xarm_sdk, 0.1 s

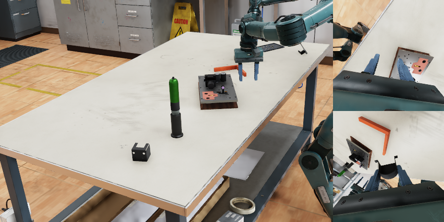R 533 -135 154, -18 60 -78, -33 -78 -53, 46. L 368 328 132, 0 0 -100, 87 49 -1, 50. Base. Camera -257 1897 776, 50 -76 -42, -85 -52 -7
right.set_servo_cartesian([533.4, -135.2, 153.7, -145.6, 19.8, -10.0])
right.set_gripper_position(355)
left.set_servo_cartesian([367.9, 328.2, 131.9, -179.7, 0.0, 119.4])
left.set_gripper_position(389)
base.move(0.0, 0.0, 0.0)

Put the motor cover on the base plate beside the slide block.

right.set_servo_cartesian([545.9, -108.0, 164.2, -157.8, 29.2, -28.6])
right.set_gripper_position(278)
left.set_servo_cartesian([368.0, 328.2, 132.2, -179.7, 0.0, 119.4])
base.move(0.0, 0.2, 0.0)
